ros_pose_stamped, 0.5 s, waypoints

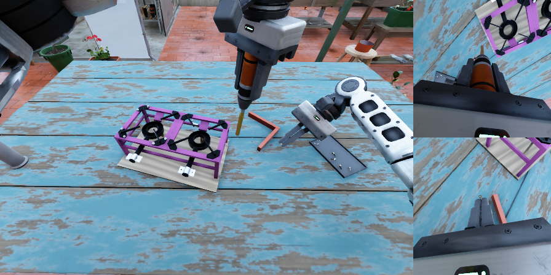R 436 -236 65, -26 68 -69, 73 60 32, 2. L 404 -81 277, 0 0 -100, 83 55 0, 34. Base. Head 0 50. Camera 117 0 466, 64 0 -77, 0 -100 0
right_pose: {position: {x: 0.4360, y: -0.2364, z: 0.0654}, orientation: {x: -0.338, y: -0.854, z: -0.292, w: 0.268}}
right_gripper: {position: 0.0016}
left_pose: {position: {x: 0.4041, y: -0.0814, z: 0.2775}, orientation: {x: -0.472, y: -0.881, z: -0.001, w: 0.002}}
left_gripper: {position: 0.0342}
base: {forward: 0.0000, left: 0.0000, turn_left: 0.000}
head: {pan: -0.001, tilt: 0.871}

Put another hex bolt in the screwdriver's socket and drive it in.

right_pose: {position: {x: 0.4101, y: -0.1284, z: 0.0874}, orientation: {x: -0.438, y: -0.675, z: -0.353, w: 0.477}}
right_gripper: {position: 0.0000}
left_pose: {position: {x: 0.4041, y: -0.1014, z: 0.2715}, orientation: {x: -0.474, y: -0.881, z: 0.000, w: -0.001}}
left_gripper: {position: 0.0243}
base: {forward: -0.0001, left: 0.0000, turn_left: 0.000}
